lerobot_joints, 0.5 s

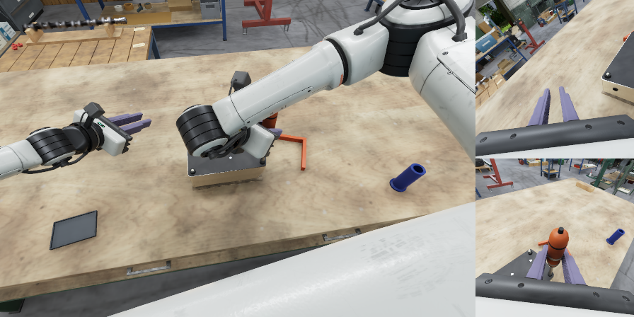R joints 93 17 -111 109 -120 115 148, 470 -199 975, 43 -66 -62, -84 -55 0, 32. L joints 75 42 -103 84 -146 11 -151, 670 127 908, 70 -50 -51, -70 -64 -32, 22. Torso joints 409. Base. Head -16 55. Camera 139 -20 1367, 56 -16 -81, -28 -96 0
{"right_j1.pos": 92.6, "right_j2.pos": 16.6, "right_j3.pos": -111.1, "right_j4.pos": 108.9, "right_j5.pos": -120.5, "right_j6.pos": 115.0, "right_j7.pos": 148.2, "right_grip.pos": 25, "left_j1.pos": 74.6, "left_j2.pos": 42.3, "left_j3.pos": -102.7, "left_j4.pos": 84.1, "left_j5.pos": -146.4, "left_j6.pos": 11.1, "left_j7.pos": -151.3, "left_grip.pos": 17, "t1.pos": 408.6, "forward.pos": 0.0, "left.pos": 0.0, "turn_left.pos": 0.0, "pan.pos": -16.1, "tilt.pos": 54.6}

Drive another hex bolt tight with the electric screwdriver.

{"right_j1.pos": 92.2, "right_j2.pos": 16.5, "right_j3.pos": -111.6, "right_j4.pos": 108.6, "right_j5.pos": -120.8, "right_j6.pos": 114.7, "right_j7.pos": 148.3, "right_grip.pos": 0, "left_j1.pos": 74.7, "left_j2.pos": 42.2, "left_j3.pos": -102.9, "left_j4.pos": 83.9, "left_j5.pos": -146.2, "left_j6.pos": 11.0, "left_j7.pos": -151.3, "left_grip.pos": 17, "t1.pos": 408.3, "forward.pos": 0.0, "left.pos": 0.0, "turn_left.pos": 0.0, "pan.pos": -16.0, "tilt.pos": 54.6}
